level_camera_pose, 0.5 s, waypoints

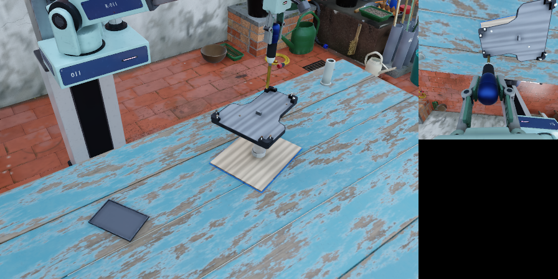R 195 488 1065, -1 100 2, -72 1 -69, 34. Base. Camera 878, 0 65 76, 100 0 0
R549622516499600502428501431034 B500500500

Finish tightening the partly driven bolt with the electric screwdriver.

R549623516499600502428500431000
